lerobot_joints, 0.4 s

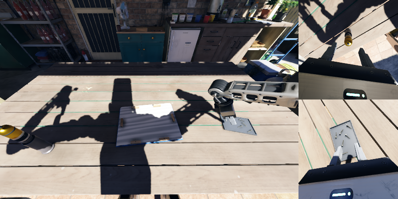R joints 84 53 -112 94 -114 101 155, 398 -413 48, -22 -62 -76, -94 33 0, 38. L joints 124 105 -99 120 -85 115 -27, 257 460 241, 0 0 -100, -69 -72 0, 68. Torso joints 368. Base. Head 1 47. Camera 120 1 481, 68 1 -73, 2 -100 0
{"right_j1.pos": 83.9, "right_j2.pos": 52.7, "right_j3.pos": -111.6, "right_j4.pos": 94.2, "right_j5.pos": -113.7, "right_j6.pos": 101.4, "right_j7.pos": 155.3, "right_grip.pos": 35, "left_j1.pos": 124.3, "left_j2.pos": 105.1, "left_j3.pos": -99.0, "left_j4.pos": 119.9, "left_j5.pos": -85.4, "left_j6.pos": 115.3, "left_j7.pos": -27.0, "left_grip.pos": 62, "t1.pos": 368.4, "forward.pos": 0.0, "left.pos": 0.0, "turn_left.pos": 0.0, "pan.pos": 0.9, "tilt.pos": 47.0}

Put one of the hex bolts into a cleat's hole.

{"right_j1.pos": 80.9, "right_j2.pos": 47.2, "right_j3.pos": -109.3, "right_j4.pos": 74.4, "right_j5.pos": -107.1, "right_j6.pos": 104.2, "right_j7.pos": 157.0, "right_grip.pos": 35, "left_j1.pos": 124.3, "left_j2.pos": 105.1, "left_j3.pos": -99.0, "left_j4.pos": 119.9, "left_j5.pos": -85.4, "left_j6.pos": 115.3, "left_j7.pos": -27.1, "left_grip.pos": 62, "t1.pos": 368.4, "forward.pos": 0.0, "left.pos": 0.0, "turn_left.pos": 0.0, "pan.pos": 0.9, "tilt.pos": 46.9}
